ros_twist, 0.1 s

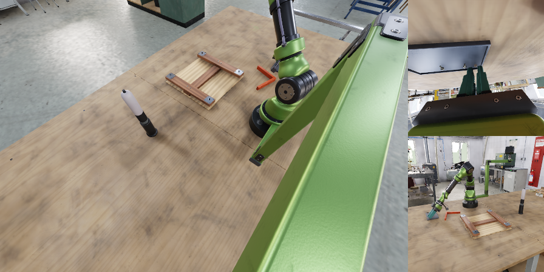R 139 -433 27, 13 -68 -72, 98 20 -1, 10. Camera 19 449 527, 29 -37 -88, -79 -61 0

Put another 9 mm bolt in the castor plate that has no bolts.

twist: {linear: {x: -0.006, y: 0.001, z: -0.014}, angular: {x: 0.00, y: 0.00, z: 0.00}}
gripper: {position: 0.010}
